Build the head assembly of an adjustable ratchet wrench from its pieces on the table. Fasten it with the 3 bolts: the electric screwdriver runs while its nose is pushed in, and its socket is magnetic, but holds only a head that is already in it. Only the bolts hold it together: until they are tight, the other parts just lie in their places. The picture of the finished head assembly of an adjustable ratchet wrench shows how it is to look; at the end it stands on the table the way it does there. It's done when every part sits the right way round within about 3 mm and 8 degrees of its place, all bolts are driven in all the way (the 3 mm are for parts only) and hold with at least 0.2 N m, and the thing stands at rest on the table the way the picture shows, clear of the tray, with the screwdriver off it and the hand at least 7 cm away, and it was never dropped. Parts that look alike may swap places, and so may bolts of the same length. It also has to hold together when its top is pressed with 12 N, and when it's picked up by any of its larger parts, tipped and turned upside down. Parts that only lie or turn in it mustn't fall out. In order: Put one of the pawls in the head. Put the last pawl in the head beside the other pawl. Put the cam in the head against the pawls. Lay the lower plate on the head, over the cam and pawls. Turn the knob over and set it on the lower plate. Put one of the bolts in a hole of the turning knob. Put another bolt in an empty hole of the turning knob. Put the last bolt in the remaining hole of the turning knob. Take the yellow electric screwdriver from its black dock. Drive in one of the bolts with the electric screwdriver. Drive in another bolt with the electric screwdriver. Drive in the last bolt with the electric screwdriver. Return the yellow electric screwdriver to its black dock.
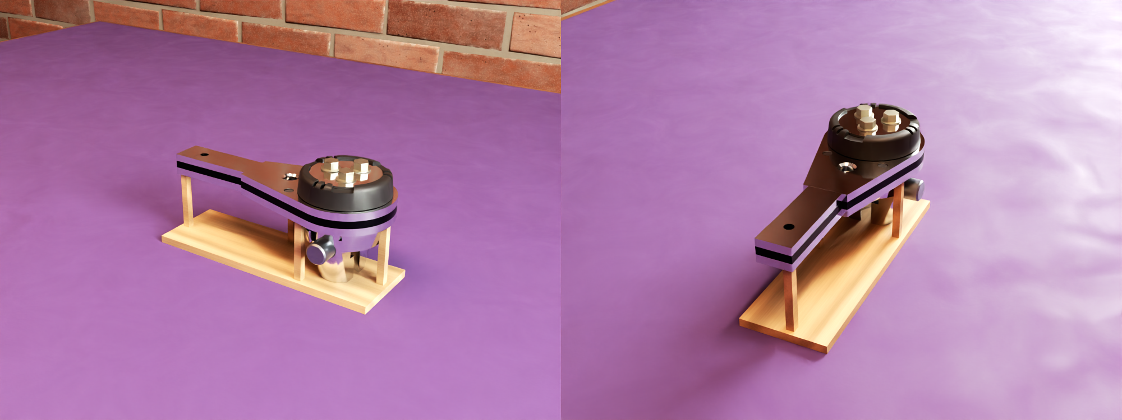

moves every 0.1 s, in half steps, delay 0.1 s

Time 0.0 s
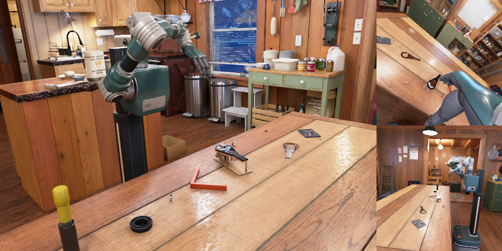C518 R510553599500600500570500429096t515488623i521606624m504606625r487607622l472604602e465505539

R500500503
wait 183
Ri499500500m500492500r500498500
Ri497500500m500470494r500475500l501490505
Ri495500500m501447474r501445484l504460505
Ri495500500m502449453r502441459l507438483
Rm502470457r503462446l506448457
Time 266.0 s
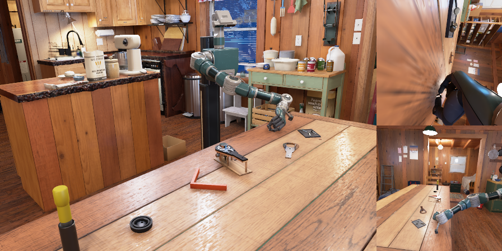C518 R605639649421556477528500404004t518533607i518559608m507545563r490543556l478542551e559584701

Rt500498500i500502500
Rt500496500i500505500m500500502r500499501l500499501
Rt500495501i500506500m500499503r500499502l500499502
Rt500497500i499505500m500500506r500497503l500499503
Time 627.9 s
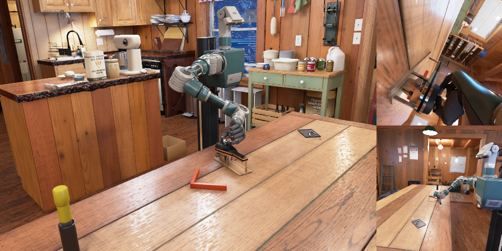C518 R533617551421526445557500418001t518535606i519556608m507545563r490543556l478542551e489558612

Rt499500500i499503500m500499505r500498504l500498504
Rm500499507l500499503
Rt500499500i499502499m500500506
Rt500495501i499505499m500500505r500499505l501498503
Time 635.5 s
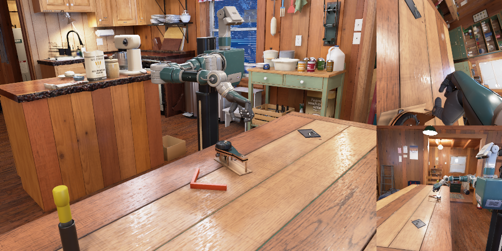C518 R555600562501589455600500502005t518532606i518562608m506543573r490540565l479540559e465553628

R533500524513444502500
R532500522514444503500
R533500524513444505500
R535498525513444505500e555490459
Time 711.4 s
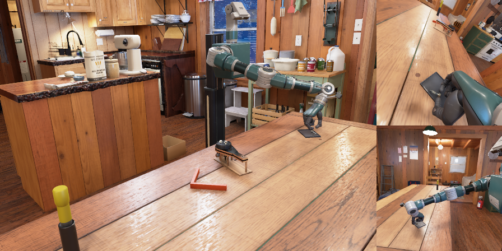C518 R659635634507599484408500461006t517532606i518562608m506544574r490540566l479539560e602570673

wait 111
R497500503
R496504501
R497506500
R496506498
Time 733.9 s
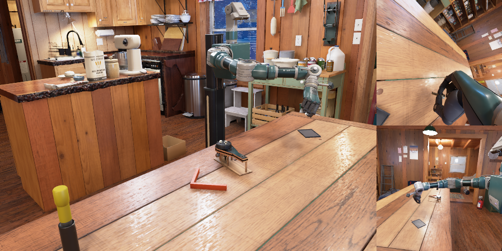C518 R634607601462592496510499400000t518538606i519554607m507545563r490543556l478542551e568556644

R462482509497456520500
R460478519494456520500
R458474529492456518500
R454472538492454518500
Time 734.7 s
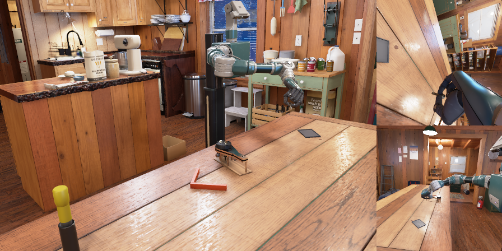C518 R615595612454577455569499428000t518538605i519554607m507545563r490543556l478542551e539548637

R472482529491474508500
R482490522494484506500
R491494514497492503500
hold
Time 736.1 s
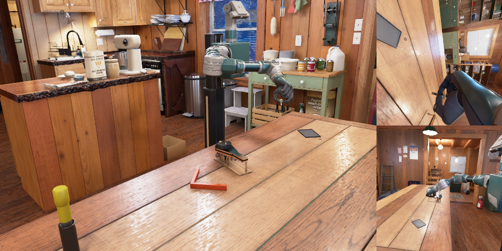C518 R603593607456572447577500436000t518538605i519554607m507545563r490543556l478542551e522547631

B517456464
B519452461
Rt501505498 B519450459
B519450458
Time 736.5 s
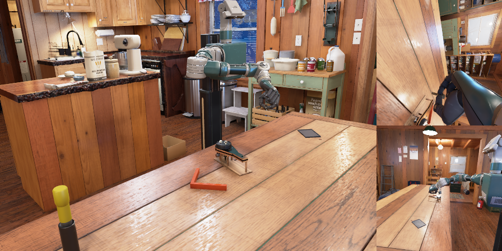C518 R576593584450572452569500428000t518538605i519554607m507545563r490543556l478542551e498547616

B518451460
Rt501504498 B517455462
B515460467
B513467472
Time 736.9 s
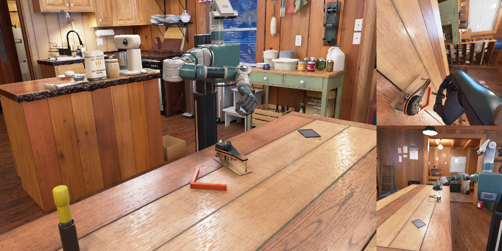C518 R545593563445573459560500420000t518538606i519554607m507545563r490543556l478542551e472546605

B510475479
B506483485
B503492493
hold
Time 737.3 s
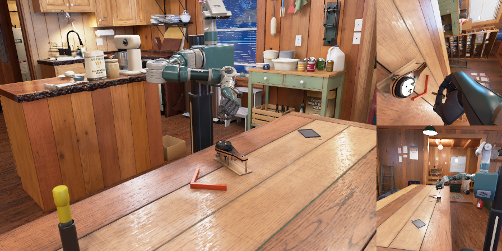C518 R529593555443573462555500417000t518538606i519554607m507545563r490543556l478542551e461546601

hold
hold
hold
hold
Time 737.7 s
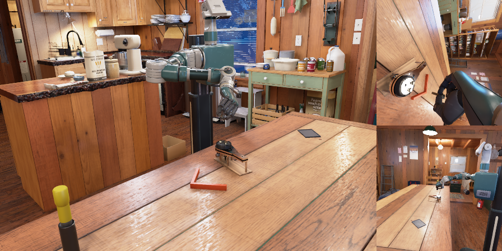C518 R530593555443572462556500417000t518538606i519554607m507545563r490543556l478542551e462547601

hold
hold
hold
hold
hold
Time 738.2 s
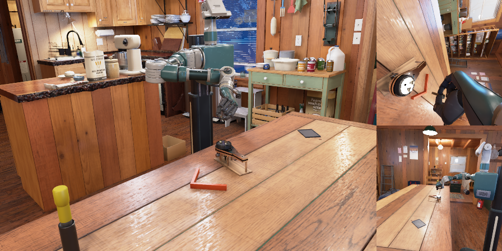C518 R529593555443572462555500417000t518538606i519554607m507545563r490543556l478542551e461547601

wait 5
R500504503
R500514503
R503532500
R506552500
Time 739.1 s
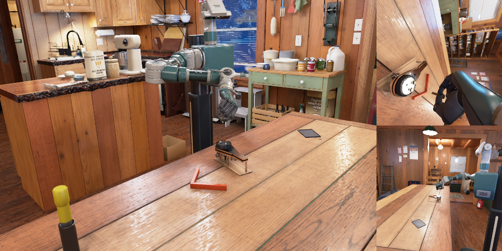C518 R529596555443572462555500417000t518538606i519554607m507545563r490543556l478542551e462548601

R508564500499498501500
R510566502
R506552503
R503536503e506510500
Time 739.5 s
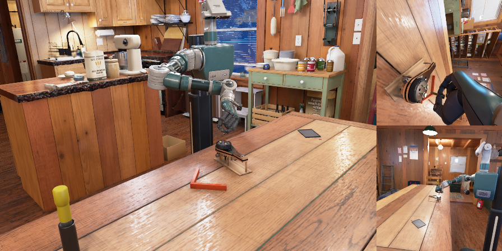C518 R531610554442572461556500417000t518538606i519554607m507545563r490543556l478542551e464554601

R503518503
R503506503
hold
hold
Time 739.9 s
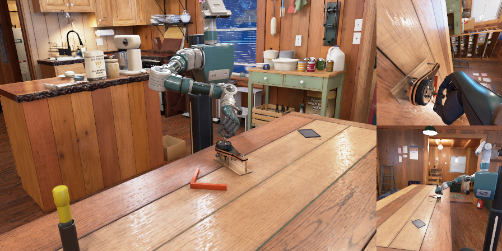C518 R531612554442572461556500417000t518538606i519554607m507545563r490543556l478542551e465555600

hold
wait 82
R503502503499500501500
R501504504496500504500
R501506504496500507500
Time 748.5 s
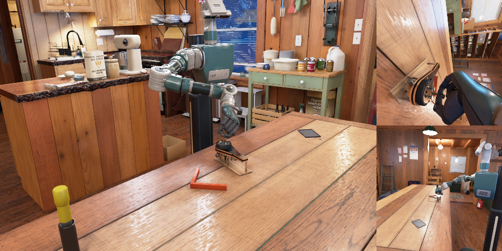C518 R531613554442571460556500417000t518538606i519554607m507545563r490543556l478542551e466555600

R501508507496500507500
R501508507496500504500
R503506506497498503500
R503506503
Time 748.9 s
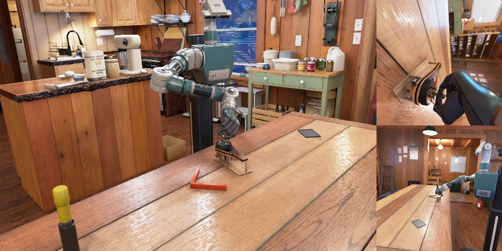C518 R531614555439568458557500418000t518538606i519554607m507545563r490543556l478542551e467556600

R501506501499500501500
R500506503
R497504503
R499502501499500501500
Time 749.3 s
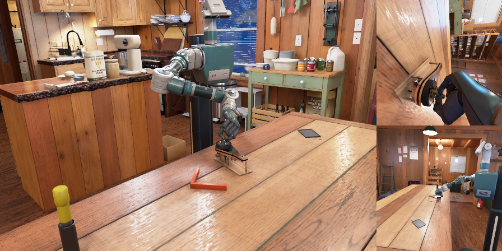C518 R531616555439567458557499418000t518538606i519554607m507545563r490543556l478542551e468557600

R499500501497500503500
R499502501498500504500
R500502503495500510500
R501502504490500515500
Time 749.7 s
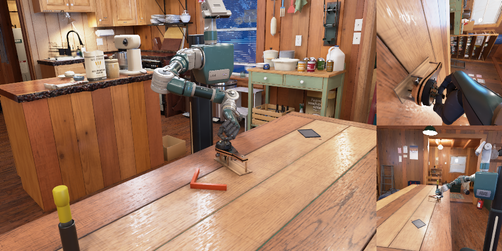C518 R531616555437564456557500418000t518538605i519554607m507545563r490543556l478542551e469557600

R504502504484500521500
R506502506484500524500
R506502506484500526500
R506502506482500525500e541506491
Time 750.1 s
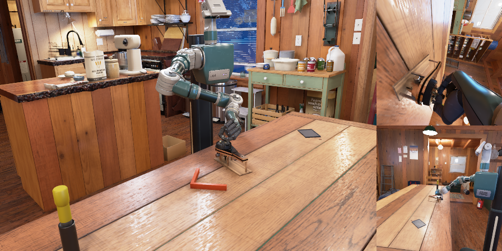C518 R531616555428547450557500418000t518538605i519554607m507545563r490543556l478542551e476560598

R506500506484500524500
R507500504485500522500
R504502504490502515500
R504506504493500510500
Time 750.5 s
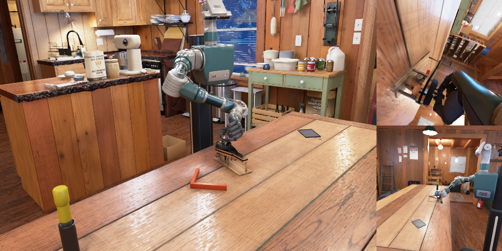C518 R532615556421530446556500417000t518538605i519554607m507545563r490543556l478542551e483561597

R503506503496500507500
R503506503
R503504503499500501500
R501504501499500501500
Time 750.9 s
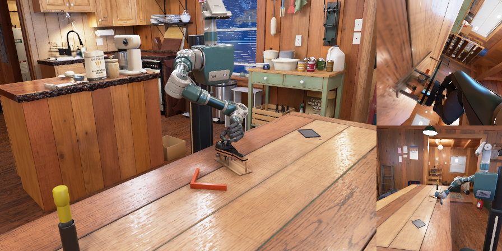C518 R533617556421527446557500418000t518538605i519554607m507545563r490543556l478542551e485562597

hold
R501500501
hold
hold
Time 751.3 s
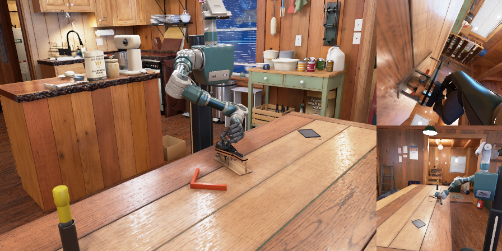C518 R533617556420526445556500417000t518538605i519554607m507545563r490543556l478542551e486563597

hold
hold
Rt500504498i500496499
Rt500502499i500498499
Rt500499500i500500499
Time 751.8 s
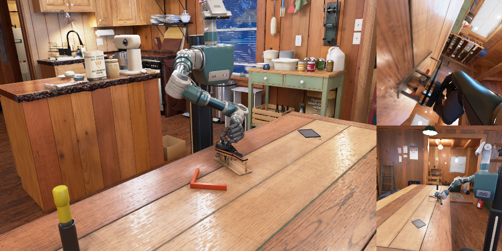C518 R533617556420526445556500417000t518538605i519554608m507545563r490543556l478542551e486563597

Ri500501499
Rt500498500i500502500
Rt500498500i500502500
Ri500502500
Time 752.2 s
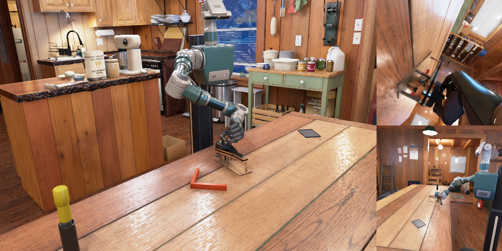C518 R533617556420526445556500417000t518536606i519555607m507545563r490543556l478542551e486563597

hold
Rt500501500i500502500m500500501r500500501l500500501
Rt500501500m500499505r500500503l500499504
R501498501
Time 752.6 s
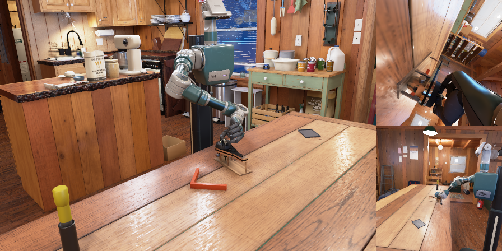C518 R533617556420526446556500417001t518535606i519558607m507545563r490542557l478542551e486563597

Rt500495501i499506500m500499505r500500503l501499503
R501496501t500494502m500500505r500498505l501499503
R503496506t500494501m500500505r500498505l501499504
R504496507t500498500m500500504r500499504
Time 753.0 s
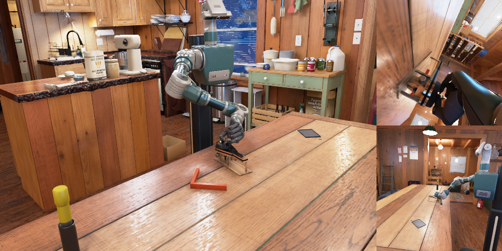C518 R533617556420526446556500417008t518531607i518563607m507543570r490541562l478540556e486563597

R508492509502500496500r500500503l500499503
R512486510506500492500m500500502
R510482510512500483500
R506478506519500474500i500500501e465478500
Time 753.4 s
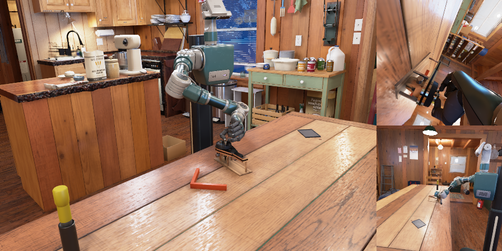C518 R535615557422531446557500418009t518530607i518564607m507543574r490541566l479539559e484562597

R500476503522500465500
R499476501525500462500
R499478501526500461500
R499478501525500462500
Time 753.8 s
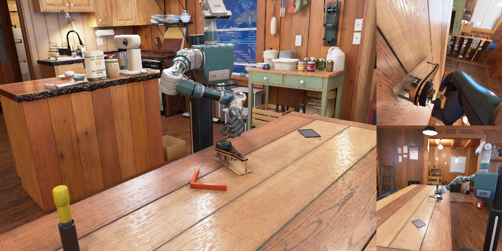C518 R535612558433559454556500417009t518530607i518564608m507543574r490541566l479539559e473557599

R499484501519500471500
R500488503513500482500
R501492501509500489500
hold
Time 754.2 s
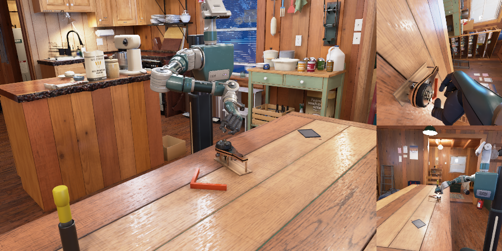C518 R535609558446576463556500417009t518530607i518564608m507543574r490541566l479539559e466556600

R500498503
hold
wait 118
Rt500498503i499503504m499500502
Rt500489512i499514514m499503518
